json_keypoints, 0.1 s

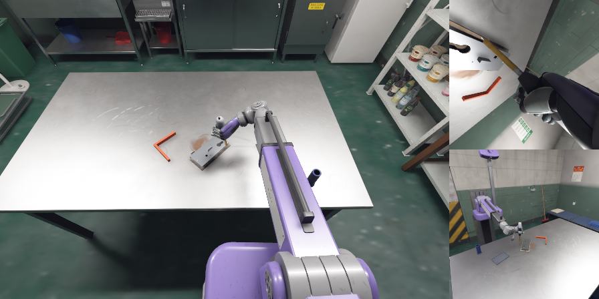R 631 247 189, 35 92 -16, -88 27 -39, 0, tips 36 65 102, 19 32 74, 5 29 74, -8 26 69, -20 27 69. Base. Head 1 55. Camera 29 173 894, 57 1 -82, 2 -100 0
{"arm": {"points": [588.5, 136.5, 208.8, 639.9, 244.3, 193.2, 622.3, 249.7, 185.4], "thumb": [36.3, 65.2, 101.8], "index": [18.9, 31.5, 73.5], "middle": [5.5, 28.6, 74.3], "ring": [-8.4, 25.9, 68.6], "little": [-20.1, 27.2, 68.7]}, "base": [0.0, 0.0, 0.000], "head": [0.017, 0.960]}

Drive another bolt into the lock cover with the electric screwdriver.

{"arm": {"points": [575.0, 176.8, 201.8, 628.5, 284.1, 190.4, 610.4, 290.7, 185.2], "thumb": [34.3, 70.0, 99.0], "index": [19.4, 30.4, 64.5], "middle": [5.5, 28.5, 74.2], "ring": [-8.5, 28.0, 51.6], "little": [-17.2, 27.2, 51.7]}, "head": [0.016, 0.960]}
